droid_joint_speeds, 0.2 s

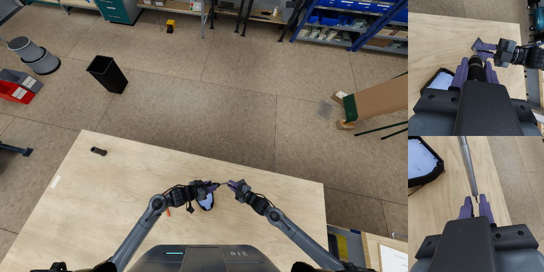R joints -30 41 -33 101 -6 -2 -24, 245 -162 89, 52 57 -64, 85 -28 44, 16. L joints -26 16 -27 115 -39 -35 42, 232 -41 200, 23 -73 -64, -53 -65 55, 31. Torso joints 622. Base. Head 0 69. Camera 216 0 970, 36 0 -93, 0 -100 0

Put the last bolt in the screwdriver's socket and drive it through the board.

[-0.08, 0.05, 0.02, 0.07, 0.05, 0.00, -0.02, 0.86, -0.01, 0.00, -0.01, 0.02, 0.02, -0.04, -0.01, 1.00, 0.000, 0.000, 0.000, 0.00, 0.00, 0.00]
